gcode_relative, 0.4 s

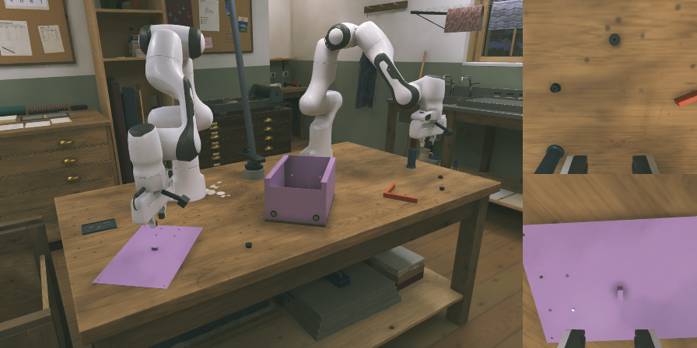R 471 -600 117, -6 5 -100, 73 -68 -8, 40. L 516 578 184, -1 0 -100, -1 -100 0, 36. Camera 1519 -845 592, -82 48 -32, 51 86 -3

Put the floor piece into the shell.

T1 G91 G1 X-4.0 Y-17.9 Z-36.6 A0.2 B0.3 C2.6 S40.0
T2 G91 G1 X4.5 Y69.7 Z-55.0
